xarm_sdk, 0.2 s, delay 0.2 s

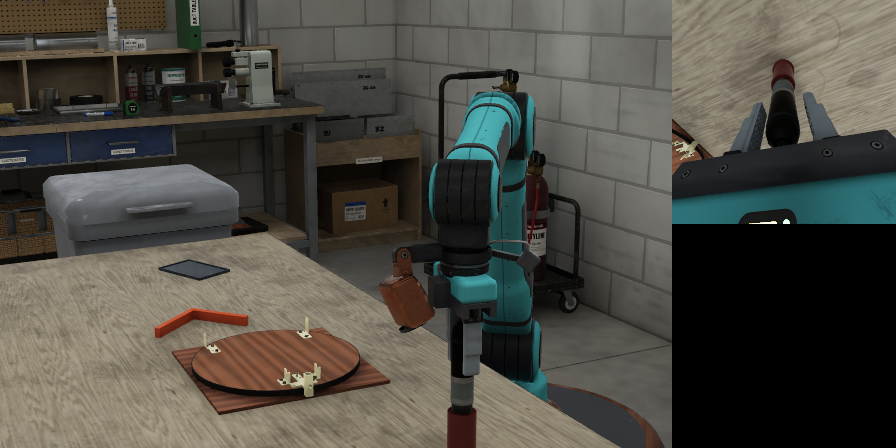R 571 660 168, 0 0 -100, 18 98 0, 46. Camera 1220 1724 644, -39 -89 -23, -91 41 -2
arm.set_servo_cartesian([571.5, 660.4, 168.2, 180.0, -0.1, 169.9])
arm.set_gripper_position(356)

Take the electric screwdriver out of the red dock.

arm.set_servo_cartesian([571.4, 659.5, 162.4, 179.9, -0.1, 169.8])
